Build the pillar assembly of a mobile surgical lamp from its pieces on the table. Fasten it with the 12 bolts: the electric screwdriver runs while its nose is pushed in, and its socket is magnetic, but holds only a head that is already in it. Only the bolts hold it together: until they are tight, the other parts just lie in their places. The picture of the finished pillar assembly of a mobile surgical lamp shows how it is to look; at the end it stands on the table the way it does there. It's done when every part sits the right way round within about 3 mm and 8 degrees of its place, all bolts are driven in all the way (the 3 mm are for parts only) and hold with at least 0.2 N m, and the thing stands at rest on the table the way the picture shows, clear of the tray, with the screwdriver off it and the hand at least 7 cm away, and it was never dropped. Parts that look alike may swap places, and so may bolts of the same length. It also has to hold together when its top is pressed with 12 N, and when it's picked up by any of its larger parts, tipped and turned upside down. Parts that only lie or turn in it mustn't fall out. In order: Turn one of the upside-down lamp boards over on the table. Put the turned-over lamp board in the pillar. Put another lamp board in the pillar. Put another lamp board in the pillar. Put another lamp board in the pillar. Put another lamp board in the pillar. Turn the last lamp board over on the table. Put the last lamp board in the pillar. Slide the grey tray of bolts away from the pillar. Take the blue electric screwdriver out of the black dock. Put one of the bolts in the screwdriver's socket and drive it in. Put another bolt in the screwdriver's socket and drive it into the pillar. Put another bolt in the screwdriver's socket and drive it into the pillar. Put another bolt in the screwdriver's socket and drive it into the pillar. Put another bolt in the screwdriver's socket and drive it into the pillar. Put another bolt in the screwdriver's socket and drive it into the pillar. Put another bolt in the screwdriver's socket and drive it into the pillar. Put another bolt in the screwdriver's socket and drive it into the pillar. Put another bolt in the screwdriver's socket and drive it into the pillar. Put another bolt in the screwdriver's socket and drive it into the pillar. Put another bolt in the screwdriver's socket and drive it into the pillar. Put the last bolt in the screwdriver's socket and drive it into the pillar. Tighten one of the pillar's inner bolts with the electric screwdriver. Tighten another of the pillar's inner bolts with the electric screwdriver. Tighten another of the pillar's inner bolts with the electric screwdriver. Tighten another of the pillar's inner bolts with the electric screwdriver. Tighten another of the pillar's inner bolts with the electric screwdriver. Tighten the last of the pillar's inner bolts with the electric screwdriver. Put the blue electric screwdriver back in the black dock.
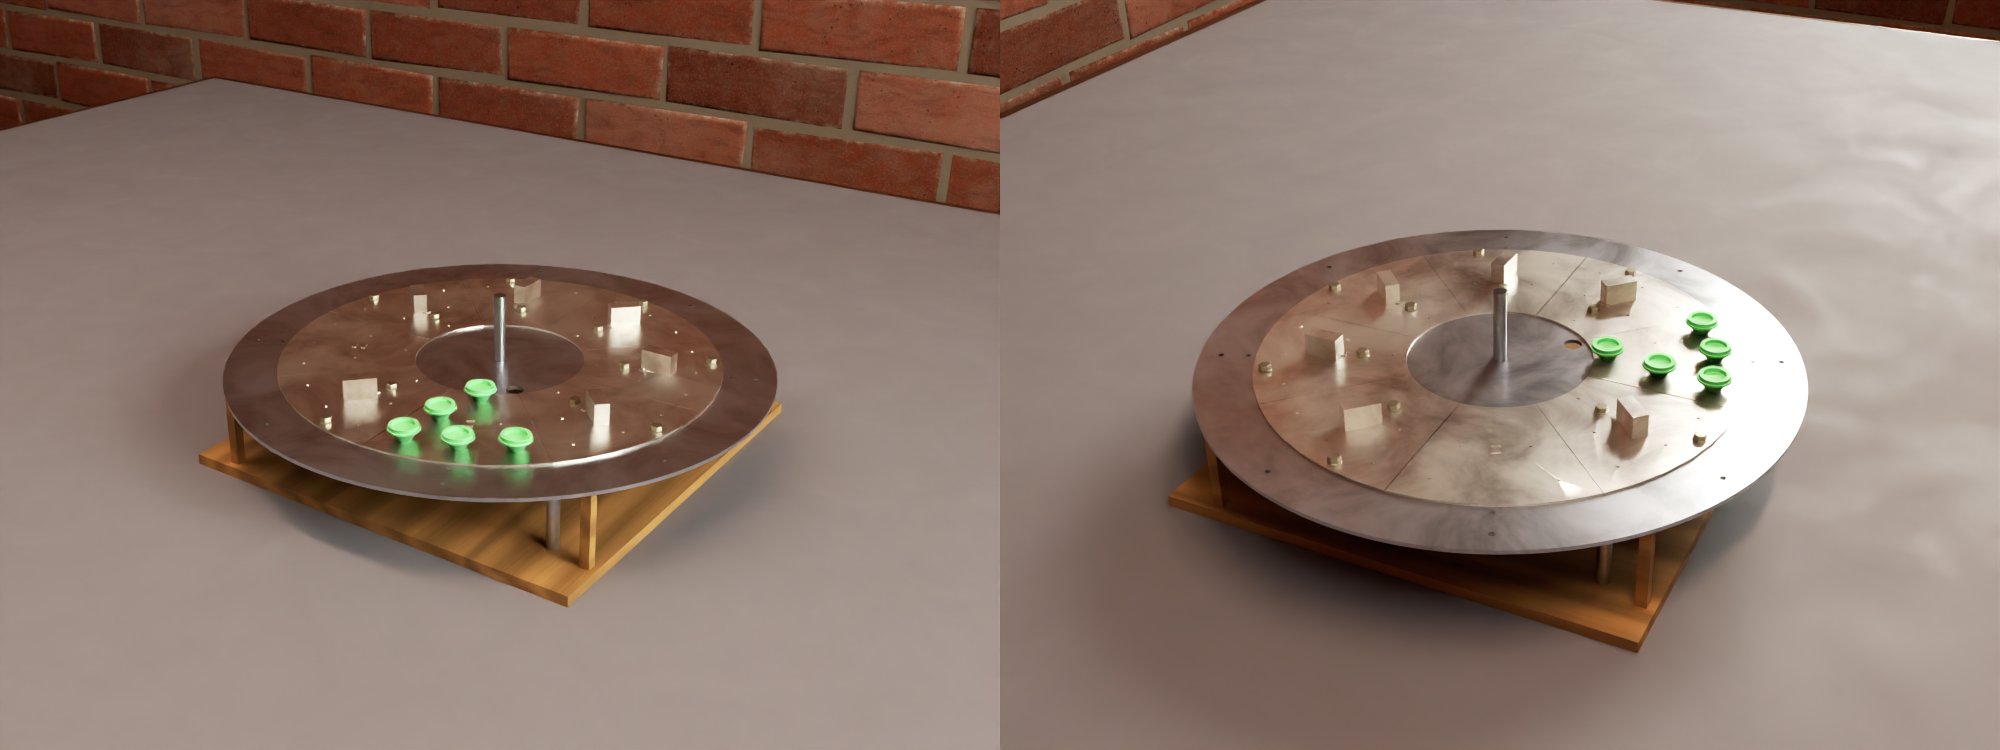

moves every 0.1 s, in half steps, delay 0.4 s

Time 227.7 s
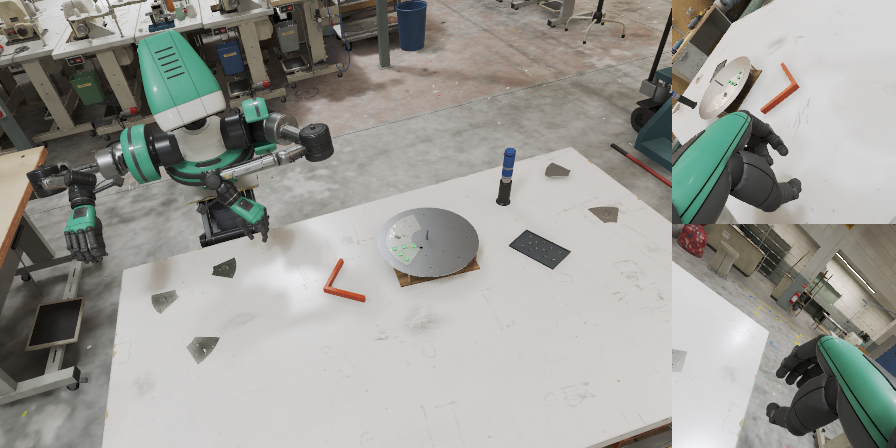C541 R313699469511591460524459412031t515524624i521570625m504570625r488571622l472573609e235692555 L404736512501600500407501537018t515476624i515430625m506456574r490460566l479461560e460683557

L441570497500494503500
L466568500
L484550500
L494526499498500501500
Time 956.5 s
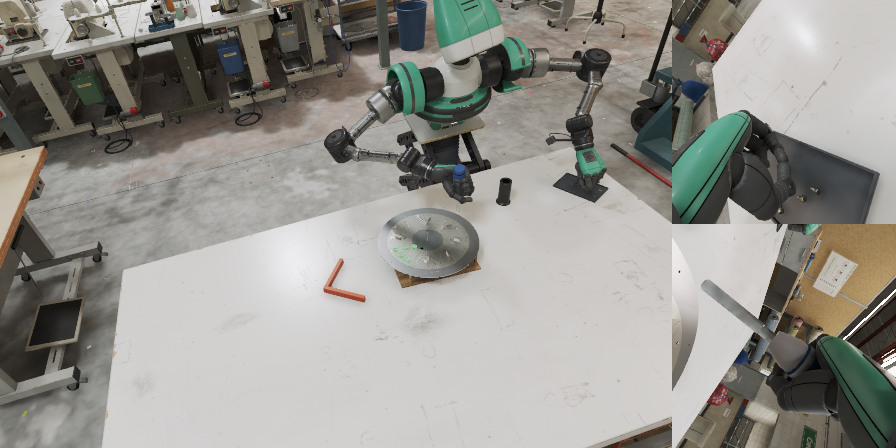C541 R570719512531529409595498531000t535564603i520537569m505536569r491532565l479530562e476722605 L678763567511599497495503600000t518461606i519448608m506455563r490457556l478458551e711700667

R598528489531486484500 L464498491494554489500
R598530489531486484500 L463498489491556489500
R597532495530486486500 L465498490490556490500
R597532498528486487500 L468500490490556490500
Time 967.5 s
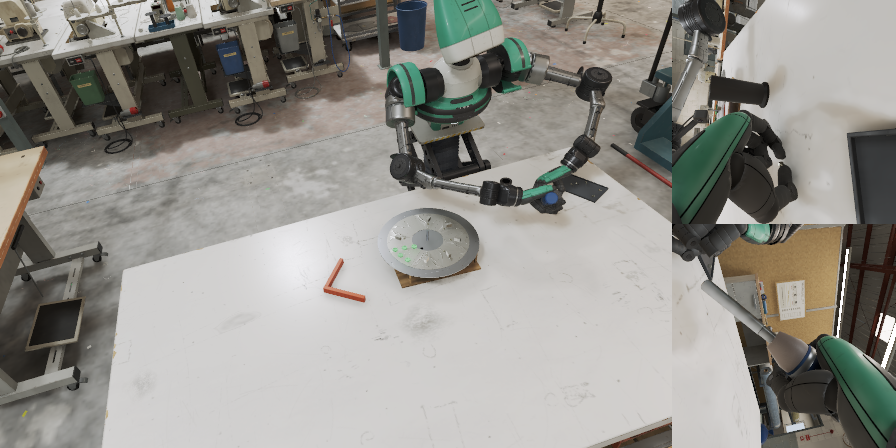C541 R635737510564554445577455545000t535564603i520537569m506536569r491532565l479530562e529735583 L644766556489585448598500481002t517465606i519441607m506456571r490459563l478460557e705709648

R414454525453510515500 L494456468530500493500m500500497
R414458522456508516500 L490460456542500491500t499503502i499498502m500500502r500500502l500500502e452472405
R416456518457508514500i501507488m499507489 L488468451549500490500r500500502l500500502
R426448514466508512500 L489474455546500490500r500500502
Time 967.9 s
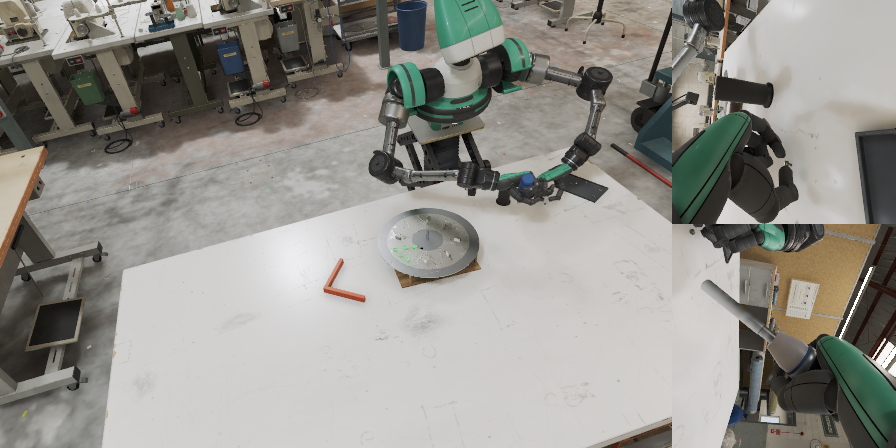C541 R616725512555540426584477550000t535564603i520537569m506536569r491532565l479530562e510733586 L644763555490586449598500481002t518465606i519440608m507456573r490460565l479461558e705708647

R441446510476506509500 L491480464536500491500i500499500m500500502r500500502l500500502
R461456503487502506500 L494484471528500493500
R476474499494502502500 L496490480522500495500
R489488496 L497494490
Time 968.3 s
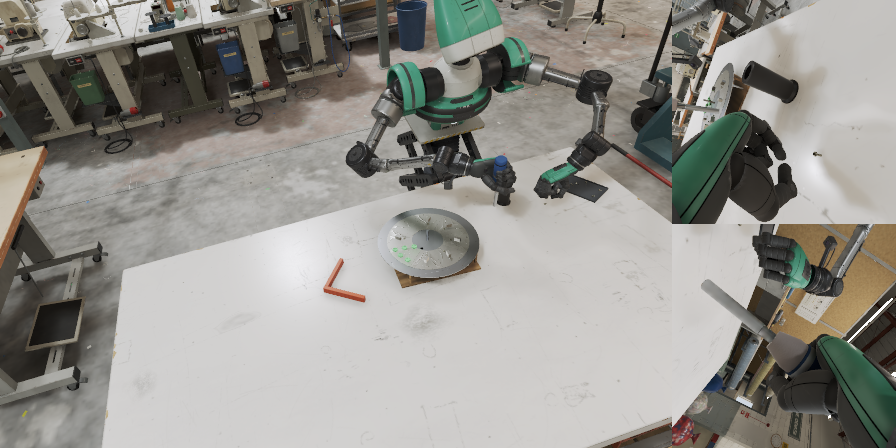C541 R598715516546517413588504547000t535564603i520537569m506536569r491532565l479530562e491728594 L642755548495597476598501480000t518464606i518442608m507457573r490460564l479461558e695702629

R496494498500500500500
hold
Rm500507489
hold
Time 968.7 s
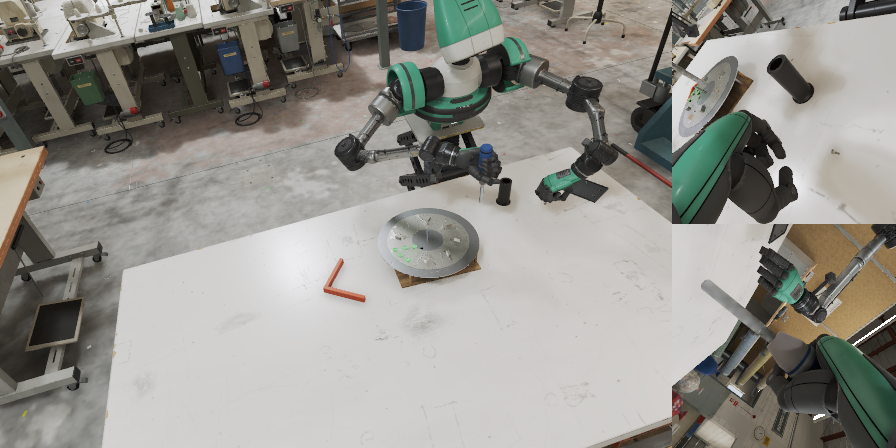C541 R588706517543508410589513544000t535564603i520537569m505536569r491532565l479530562e483722597 L641752542499600500598501480002t517466607i518441608m507457575r490460566l479461560e680700614

hold
hold
hold
Ri500507488
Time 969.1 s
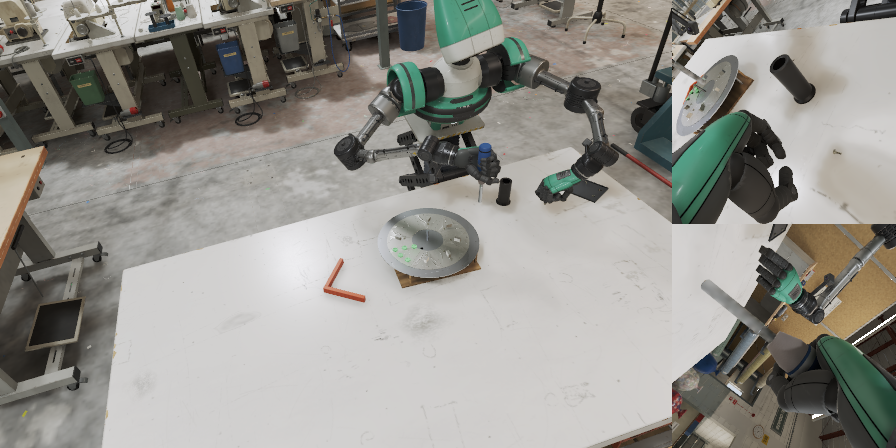C541 R588705517543507410589513544000t535564603i520537569m505536569r491532565l479530562e483722597 L641752542500600500598500480002t517466607i518441608m507457575r490460566l479461560e680700614

Rr500509486
hold
hold
Ri501507488
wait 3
Rr499509487
hold
hold
Rm501507489
hold
hold
Rm500507489
hold
hold
Rr498508486l500510487
hold
L501500502500502500500
L500506510500514500500
L498516520500530500500
Rr499509487 L497526531500546500500e483504488
Rm499507489 L498532535500558500500
Rl500509486 L498532535500560500500
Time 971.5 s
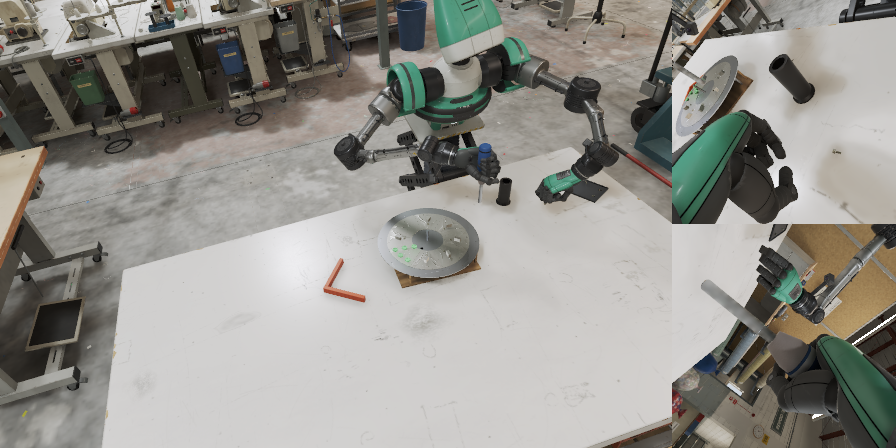C541 R588705517543507410589513544000t535564603i520537569m506536569r490532565l479530563e483722597 L641753542500600500597500476002t517466607i518441608m507457575r490460566l479461560e680700614

L500532534502556499500
Ri502507488m500507489 L499524527500546497500
Rr500509487 L498518520502532499500
L499508511500518500500
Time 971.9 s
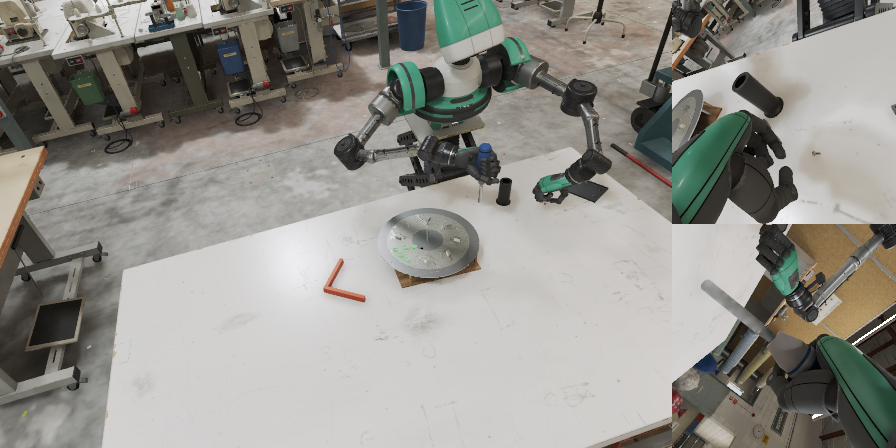C541 R588705517543507410589513544000t535564603i520537569m505536569r491532565l479530563e483722597 L640758548499600499584500445002t517466607i518441608m507457575r490460566l479461560e677701612

Ri501507488
L501498502
Rl499509486
hold
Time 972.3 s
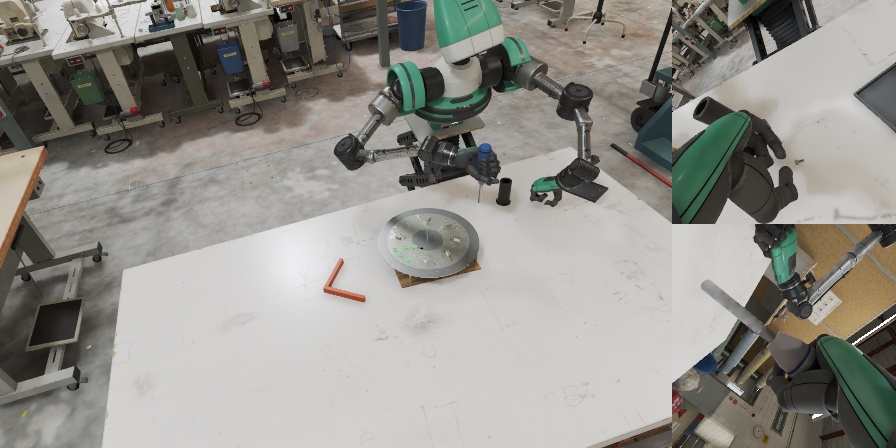C541 R588705517543507410589513544000t535564603i520537569m505536569r491532565l479530563e483722597 L640764554500600500564500423002t517466607i518441608m507457575r490460566l479461560e674703610

hold
Rr499509487
hold
hold
Rl500509486
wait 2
L505502506500498500500
L510504510500496500500
L512508511500496500500
Ri500507488 L510510510
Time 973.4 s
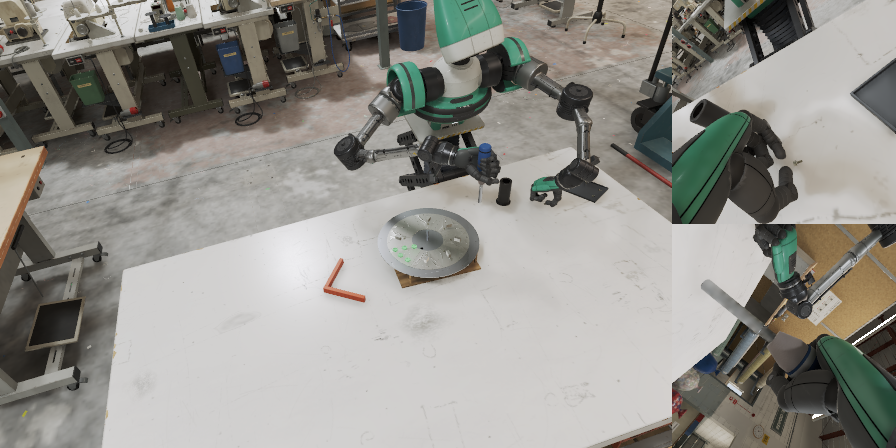C541 R588705517543507410589513544000t535564603i520537569m505536569r491532565l479530562e483722597 L640764554500600500563500422002t517466607i518441608m507457575r490460566l479461560e674703610

L505512506500498500500
L500510503
Ri501507488m501507489 L500506503
Le500494497
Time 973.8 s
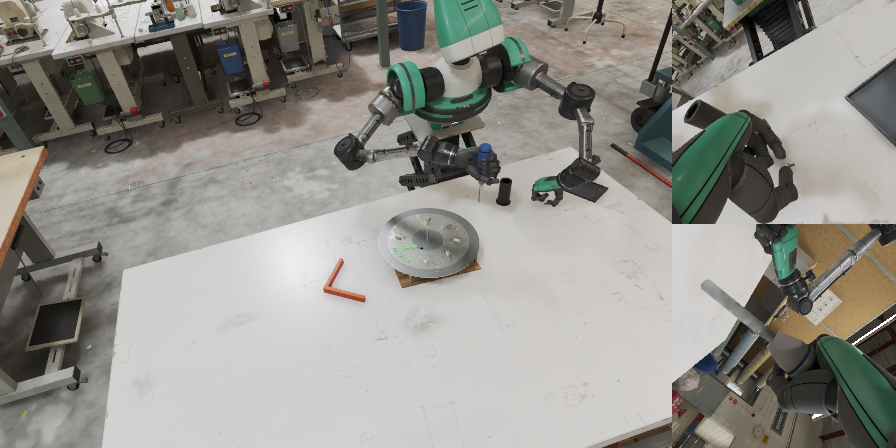C541 R588705517543507410589513544000t535564603i520537569m505536569r491532565l479530562e483722597 L643765556500600500565500424002t517466607i518441608m507457575r490460566l479461560e677704612

Rr498509487
hold
Rm500507489 L500498500
hold
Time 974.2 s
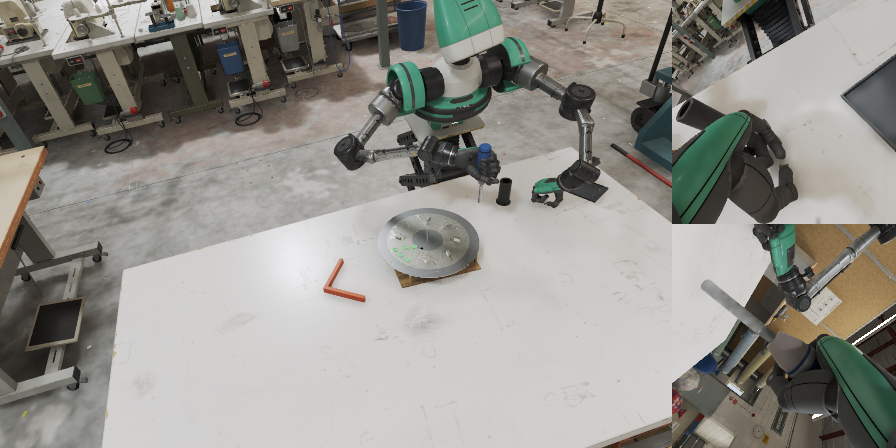C541 R588705517543507410589513544000t535564603i520537569m506536569r491532565l479530562e483722597 L643767556500600500565500424002t517466607i518441608m507457575r490460566l479461560e677705613

Rr499509487 L500500500
hold
L500502500
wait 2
Rm499507489
Lt500500499
hold
Lt500495500i500504501
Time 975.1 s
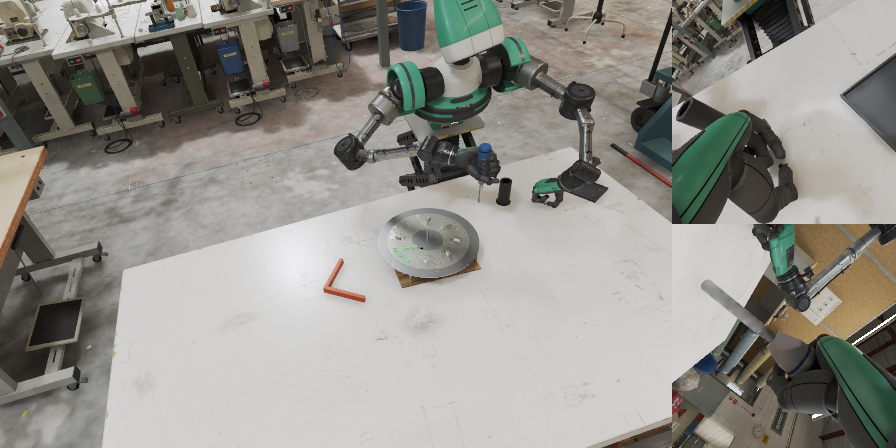C541 R588705517543507410589513544000t535564603i520537569m505536569r491532565l479530562e483722597 L643767556500600500565500424002t517466606i518441608m507457575r490460566l479461560e677704612

Li500504500
Rr500509487 Li500505500
L500502500i501505500
Lt500499500i501505500
Rm500507488 Lt500497500
Lt500500499i500501500
Rr499509487 Lt500498498i500502499m500500499r500500499l500500499
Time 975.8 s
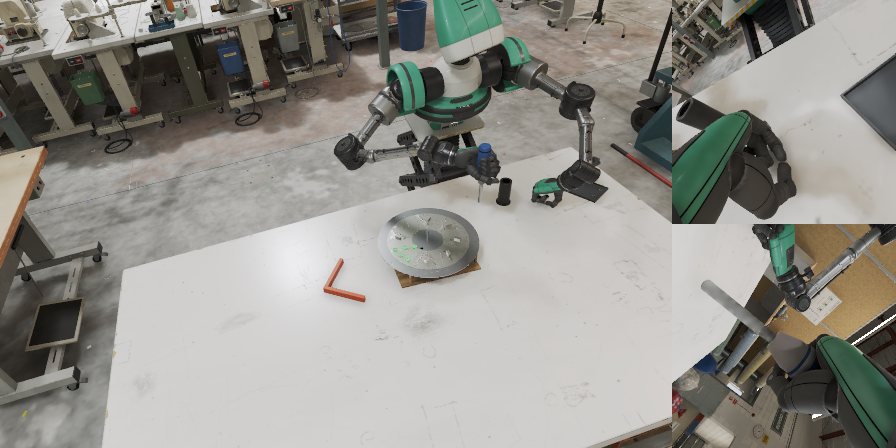C541 R588705517543507410589513544000t535564603i520537569m505536569r491532565l479530562e483722597 L643767556500600500565500424000t517461606i519444608m507457575r490460566l479461560e677704612

Lt501497497i501504497m500500497r500500497l500500497
Lt501496498
Lm500500497r500500497l501500497
Lt500495498i500505498m500500497r500500497
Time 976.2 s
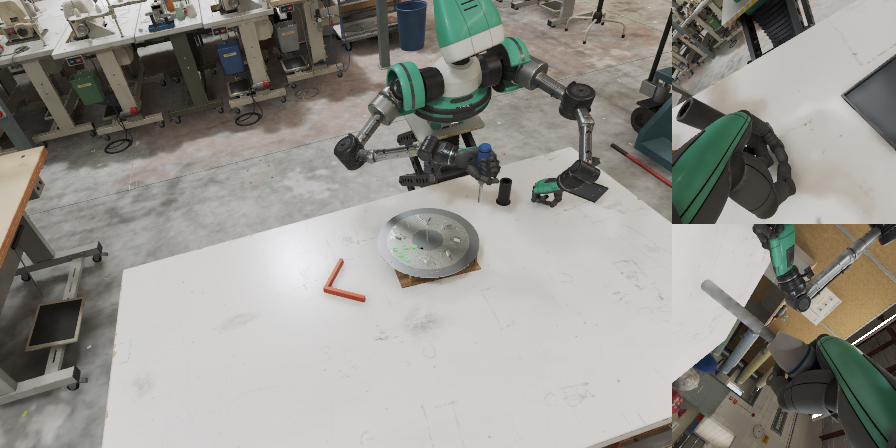C541 R588705517543507410589513544000t535564603i520537569m505536568r491532565l479530562e483722597 L643767556500600500565500424000t517460607i519447608m507457575r490460566l479461560e677704612

Rm501507489 Lm500500497r500500497l501499498
Li501505497m500500497r500500497l500500498
Ri502507488 Lm500500497r500500497l500500498
Rm500507489 Lm500500497l500500498
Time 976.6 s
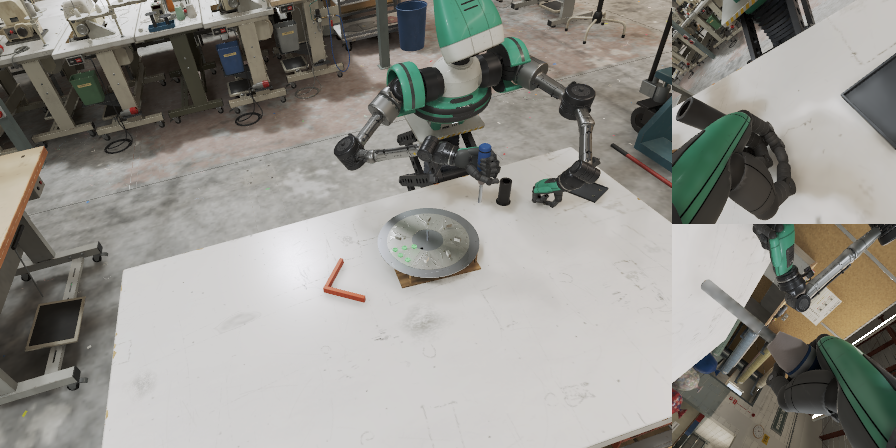C541 R588705517543507410589513544000t535564603i520537569m505536568r491532565l479530562e483722597 L643767556500600500565500424000t518460606i520447607m507457571r490460563l479461557e677704612

Lt501495497m500500497r500499498l500499498
Ri501507488 Lm500500497l500499498
Lm500499498r500499498
R504502502503500500500 L501498502r499499499l500499499
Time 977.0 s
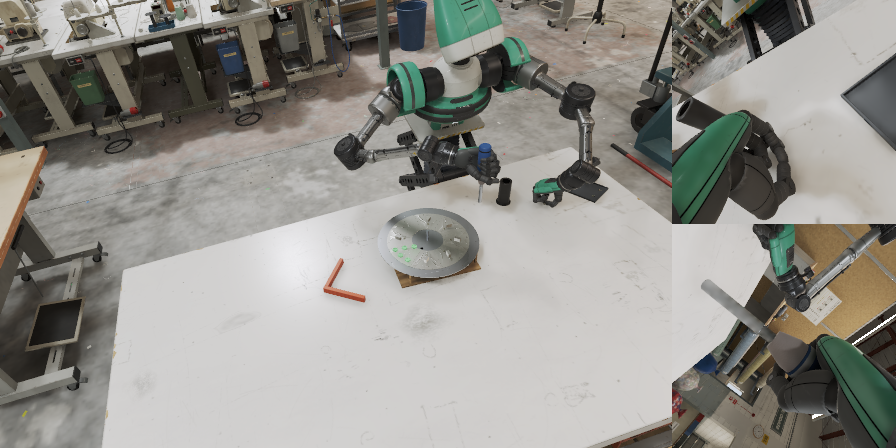C541 R588705517543507410589513544000t535564603i520537569m506536568r491532565l479530562e483722597 L643767556500600500565500424000t517460606i520448607m507457567r490460559l479460554e677704612

R513514503507500499500 L501490502m500499499r499499499
R527530501512498498500l500510486 L501482502498498501500r500498499
R544546497521496493500 L503480503494492505500
R560554492532494489500m499507489 L504484505491484508500
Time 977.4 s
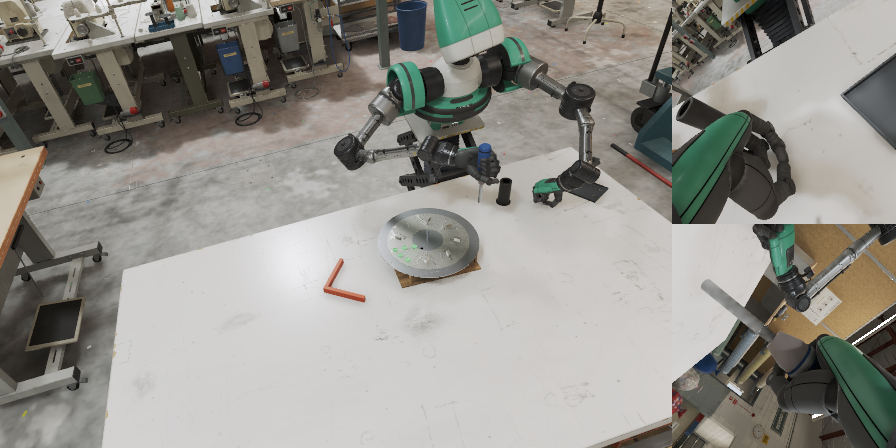C541 R588705517543507410589513544000t535564603i520537569m506536568r491532565l479530562e483722597 L643767556500600500565500424000t518460606i520448607m507456564r490459557l479459552e677704612

R574552486542492488500 L505490506488480510500
R584546485548490486500 L504494507485478513500
R589542486550490485500 L504498507483476514500
R591542484550490485500i500507488 L502500509483476514500
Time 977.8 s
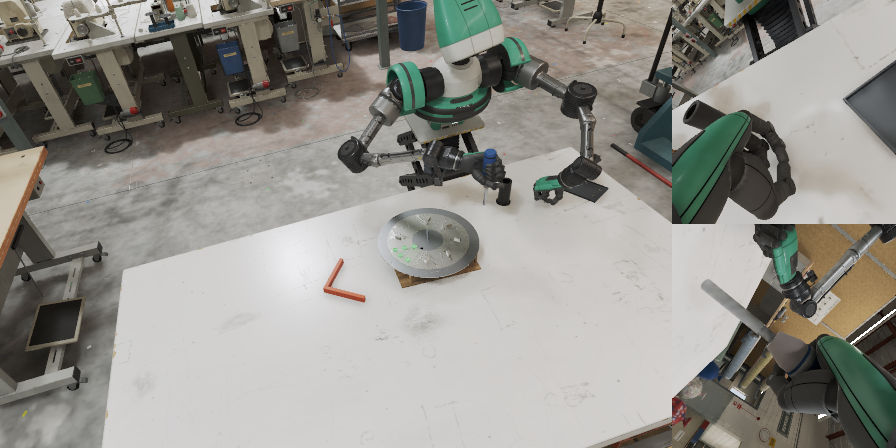C541 R593712517545514412589507546000t535564603i520537569m506536568r491532565l479530563e488726595 L643764556499600498567499426000t518460606i520448607m507455563r490457556l478458551e679703614

R590542483550490485500 L503498510483474514500
R588544487548490486500m500507489 L503498510482474512500e546502555
R586546497542492488500i501507488l500509486 L503498510479474512500
R583550506535494489500 L502500509479474512500
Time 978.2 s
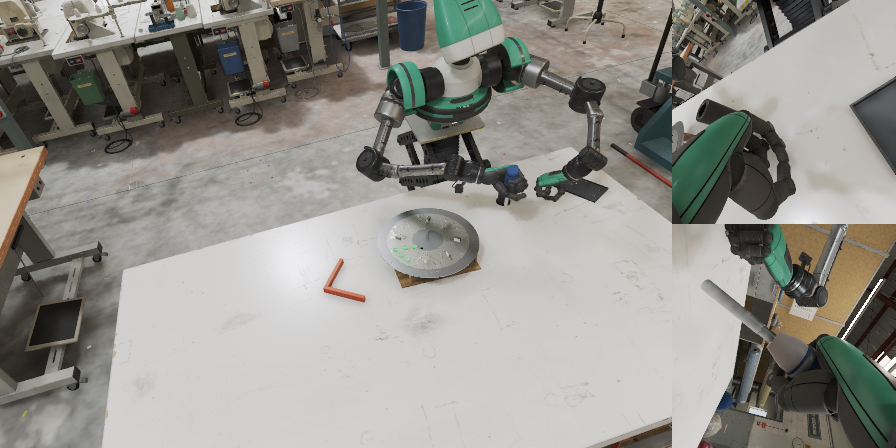C541 R611724513553536423585482550000t535564603i520537569m505536568r491532565l479530563e504732588 L643763557492599486578498438000t518460606i520448607m507455563r490457556l478458551e689705623

R575550518526496491500r498509487e563508505 L502498509481474511500
R564548527517498496500 L500498510482476510500
R551544528510498497500 L500498510482480507500
R541538528510498497500 L501500507484482506500
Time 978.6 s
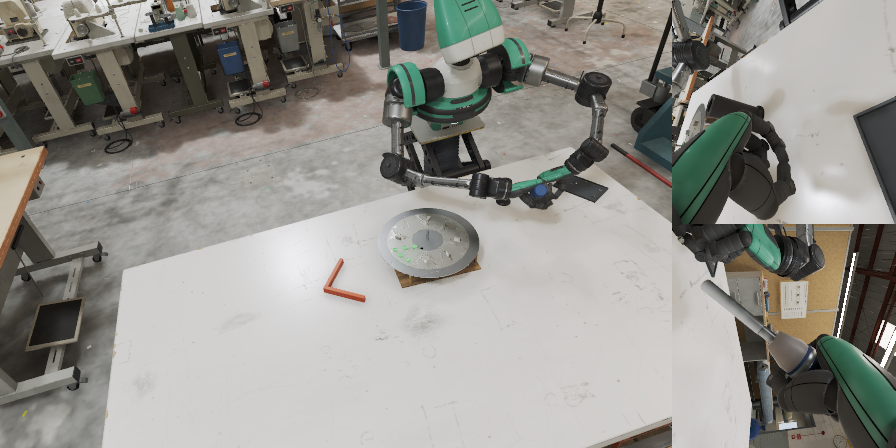C541 R631735511562553443578457545000t535564603i520537569m505536569r491532565l479530562e525735583 L644763558487595471589498454000t518460606i520448607m507455563r490457556l478458551e699706634

R529530528 L501504504488484505500t501495498
R517524530503500500500r499509487 L500508503491488505500
R507518528 L500512503493494504500
R502512524 L501510502496498501500
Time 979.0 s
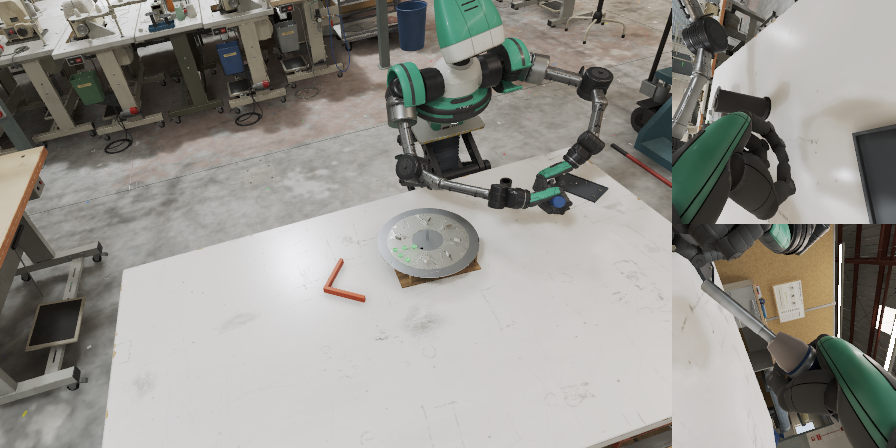C541 R646746517567558453574447540000t535564603i520537569m505536569r490532565l479530562e537737585 L644762559488589456596499471000t518460606i520448607m507455563r490457556l478458551e704706646

R500506513 Li500506497
hold
Rm501507489r500509488
hold
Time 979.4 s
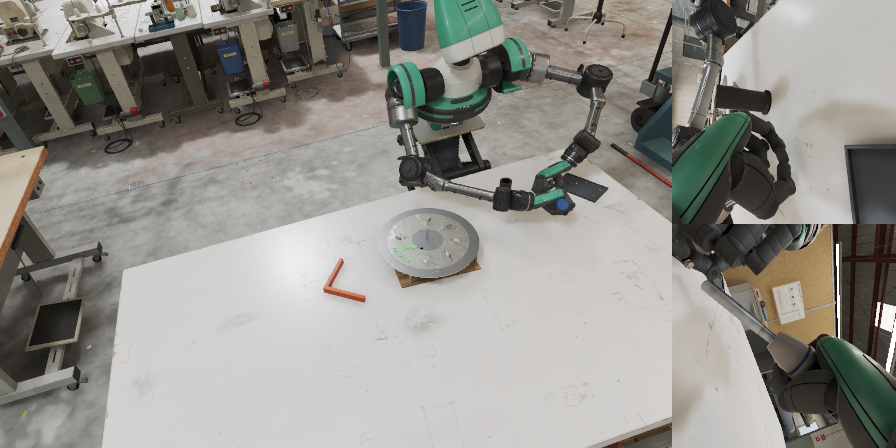C541 R650752523568558455574445539000t535564603i520537569m505536569r491532565l479530562e538742589 L644764559489585448598500480000t518460606i520448607m507455563r490457556l478458551e706708651

hold
Rr499509487l499509486
L498502501
L500504503
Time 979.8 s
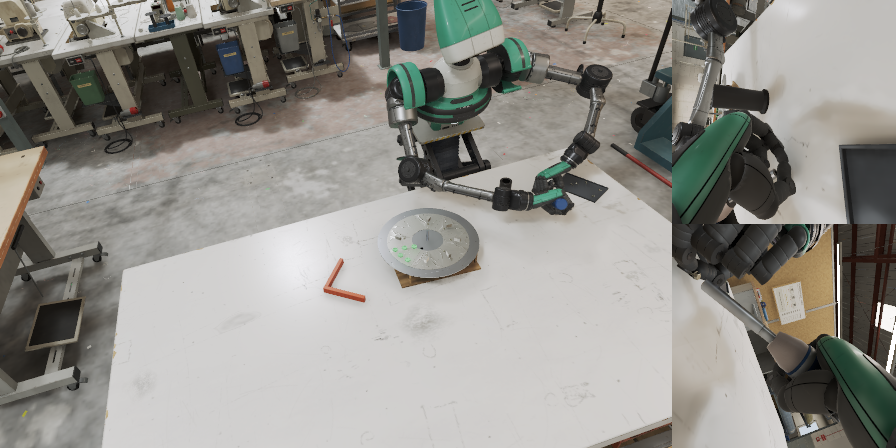C541 R650753524568558455574445539000t535564603i520537569m505536569r491532565l479530562e538742589 L644765559489585448598500480000t518460606i519448608m507455563r490457556l478458551e706708651

Rm500507490 L500504503
L500504500
hold
R498498501
hold
Rm499507489l500509486
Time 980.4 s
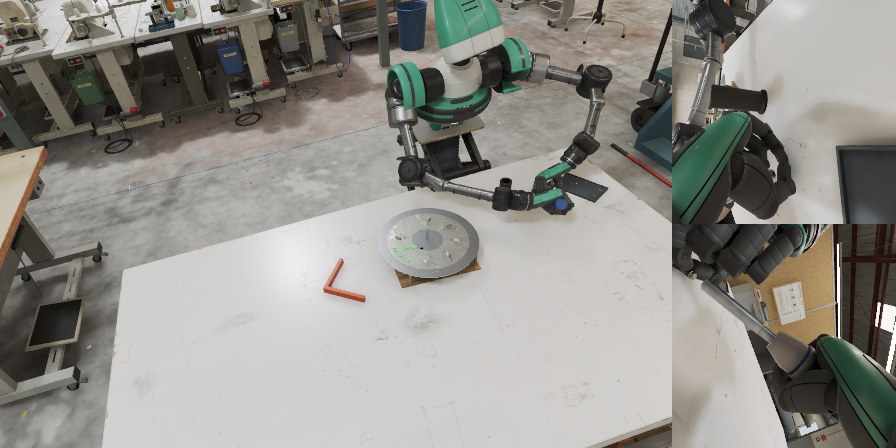C541 R650753524568558455574445539000t535564603i520537569m506536569r491532565l479530562e538742589 L644766559489585448598500480000t518460606i519448608m507455563r490457556l478458551e706708651

Ri502507488
hold
hold
Ri501507488
hold
Rm500507489
hold
hold
Rl500510486
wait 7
Ri500507488
hold
hold
Ri501507488r499508486
Rm501507489
hold
hold
Rm500507489l499509486
R500502503
R499504506
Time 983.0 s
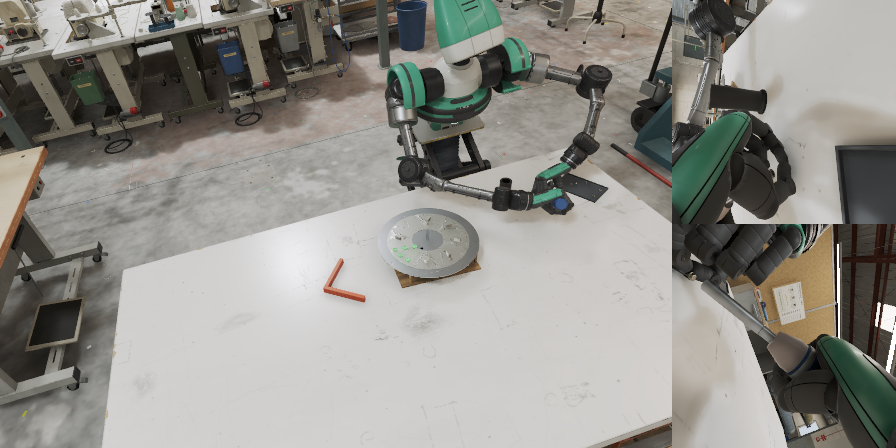C541 R650753524568558455574445539000t535564603i520537569m506536569r491532565l479530562e538742589 L644766559489585448598500480000t518460606i519448608m507455563r490457556l478458551e706708651

R499504506
R498502504
R498502504
R501500504
R501500504l500510486
R501502504
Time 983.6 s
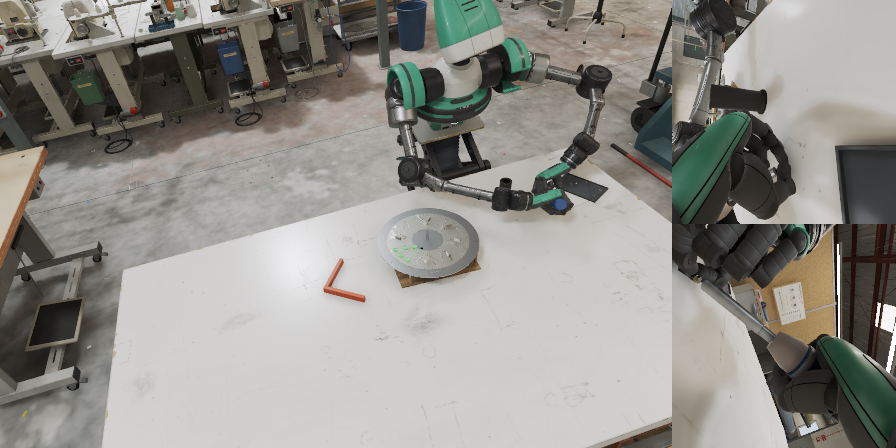C541 R650754525568558455574445539000t535564603i520537569m506536569r491532565l478530562e538743590 L644766559489585448598500480000t518460606i519448608m507455563r490457556l478458551e706708651

R501504504r499509487
R502504506
R502504506
R504504507m499507489
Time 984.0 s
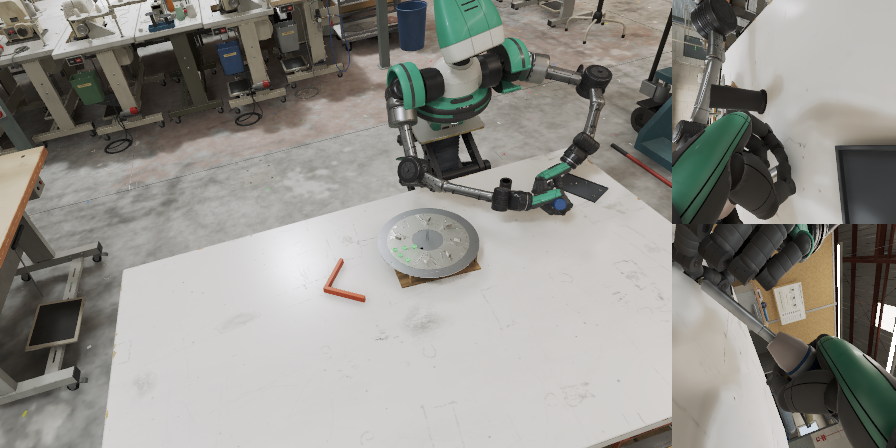C541 R650755526568558455574445539000t535564603i520537569m506536569r491532565l479530562e538743590 L644766559489585448598500480000t518460606i519448608m507455563r490457556l478458551e706708651

R504506507
R505506509
R505506509m500507489
Lt499495498i501506496
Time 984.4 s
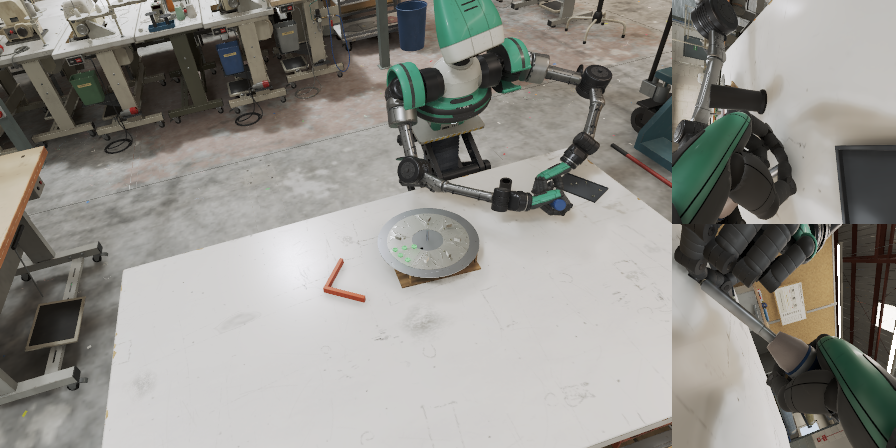C541 R650755526568559455574445539000t535564603i520537569m506536569r491532565l479530562e538743590 L644766559489585448598500480000t518460606i519448608m507455563r490457556l478458551e706708651

Ri502507488
R501504507
R500500503 Lt499497498i501504497
R499498498 Lt500497499i501503498m500500502r499501501l500500501
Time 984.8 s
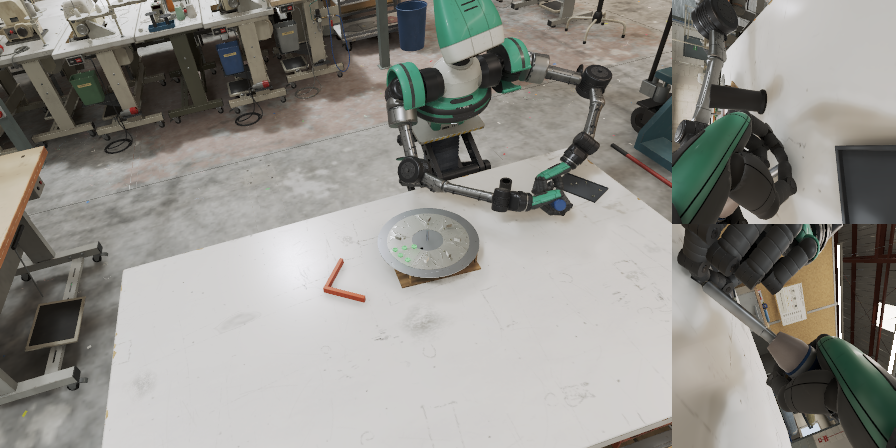C541 R651756527568559456573445539000t535564603i520537569m505536569r491532565l479530562e538743591 L644766559489585448598500480000t519460606i519448608m507455563r490457556l478458551e706708651

R497496497i501507488 Li501504498r499501502
R497494497
R496492495 L500500500t499497499m500500501r500500501l501501501
R498492494 Li500503498
